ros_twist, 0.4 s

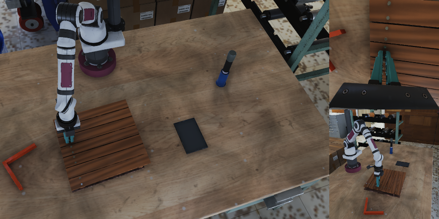R 385 -195 50, 0 -12 -99, -5 99 -12, 6. Camera 1003 -117 1210, -47 24 -85, 32 94 8

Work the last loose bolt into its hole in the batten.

twist: {linear: {x: 0.000, y: 0.001, z: -0.002}, angular: {x: -0.10, y: -0.02, z: 0.00}}
gripper: {position: 0.000}
